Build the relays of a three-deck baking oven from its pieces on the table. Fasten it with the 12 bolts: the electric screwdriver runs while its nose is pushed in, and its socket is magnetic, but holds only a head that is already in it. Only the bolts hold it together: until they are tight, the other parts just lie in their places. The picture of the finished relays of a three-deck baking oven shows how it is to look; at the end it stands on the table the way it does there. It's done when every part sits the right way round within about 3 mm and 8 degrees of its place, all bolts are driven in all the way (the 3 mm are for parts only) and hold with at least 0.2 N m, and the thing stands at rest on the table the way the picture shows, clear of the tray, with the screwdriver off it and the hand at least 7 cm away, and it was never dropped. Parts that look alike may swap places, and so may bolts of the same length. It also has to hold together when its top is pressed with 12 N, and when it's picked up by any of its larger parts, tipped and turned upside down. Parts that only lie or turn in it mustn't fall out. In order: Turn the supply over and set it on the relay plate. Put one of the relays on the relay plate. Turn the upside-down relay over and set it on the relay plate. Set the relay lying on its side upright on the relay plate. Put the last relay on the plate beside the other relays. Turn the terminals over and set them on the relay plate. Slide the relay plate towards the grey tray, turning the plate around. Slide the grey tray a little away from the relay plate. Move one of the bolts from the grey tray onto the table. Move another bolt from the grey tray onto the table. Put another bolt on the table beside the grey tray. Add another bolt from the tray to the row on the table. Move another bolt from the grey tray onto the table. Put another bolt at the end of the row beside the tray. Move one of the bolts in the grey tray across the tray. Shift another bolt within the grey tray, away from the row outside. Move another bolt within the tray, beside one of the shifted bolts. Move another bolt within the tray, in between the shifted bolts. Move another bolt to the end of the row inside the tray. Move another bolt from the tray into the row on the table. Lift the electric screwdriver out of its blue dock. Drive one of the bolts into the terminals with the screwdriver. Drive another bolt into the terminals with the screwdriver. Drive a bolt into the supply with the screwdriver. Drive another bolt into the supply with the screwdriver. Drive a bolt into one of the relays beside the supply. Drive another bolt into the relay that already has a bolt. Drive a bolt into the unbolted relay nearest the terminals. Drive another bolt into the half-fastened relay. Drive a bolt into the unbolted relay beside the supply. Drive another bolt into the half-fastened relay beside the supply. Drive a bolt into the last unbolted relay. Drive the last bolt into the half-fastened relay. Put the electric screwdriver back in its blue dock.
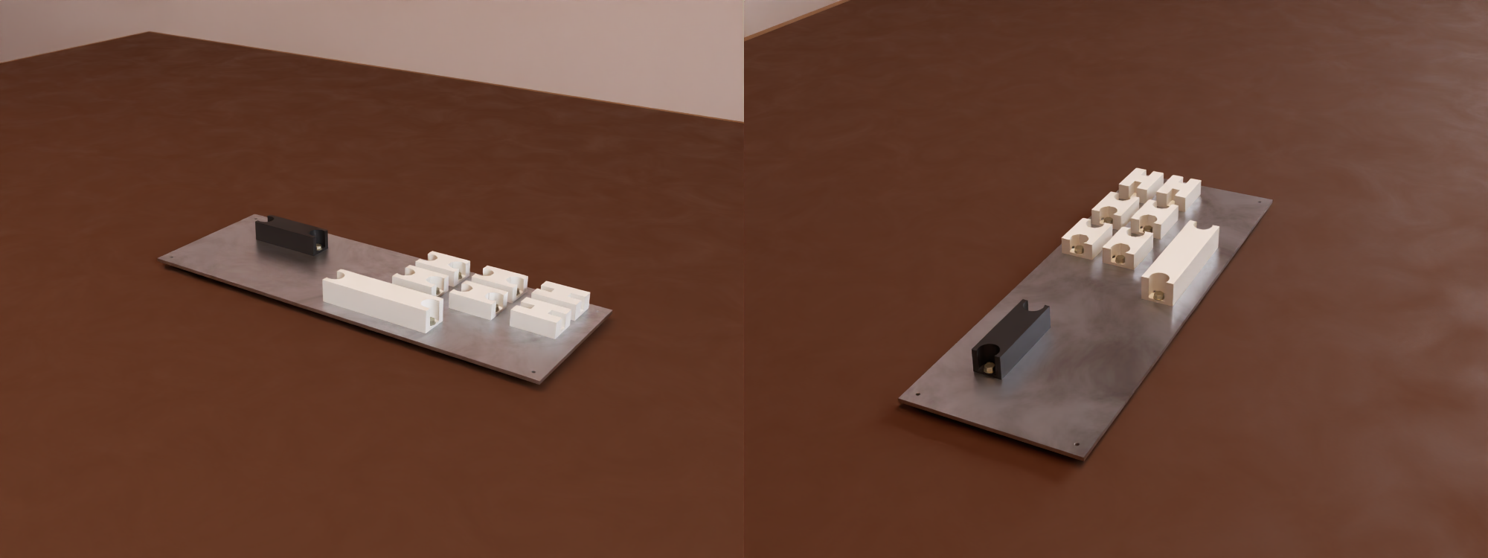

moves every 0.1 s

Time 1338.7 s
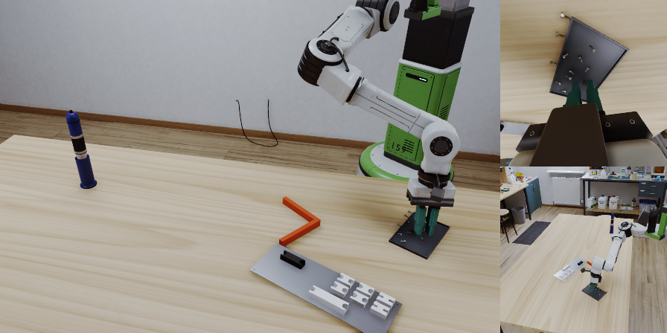C532 R605675454499598483600500493015e544589516

hold
R500500500
R500500500500500500500
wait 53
R500500498
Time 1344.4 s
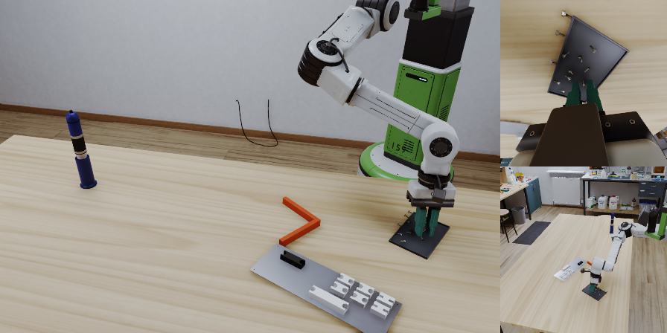C532 R605676454499598482600500495015e544590516

R499500495
R499502493
R499504493
R500506495
